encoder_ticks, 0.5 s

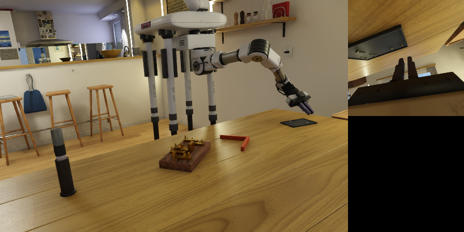R joints -5 103 -122 109 -132 92 -37, 704 316 57, 81 -17 -56, 28 95 10, 10. Torso joints 600. Base. Camera 1423 -922 399, -84 49 -24, 52 85 -7
1989,3220,658,3290,548,3100,1623,10,600,0,0,2048

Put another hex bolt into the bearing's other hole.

1974,3185,624,3265,516,3086,1640,10,600,0,0,2048
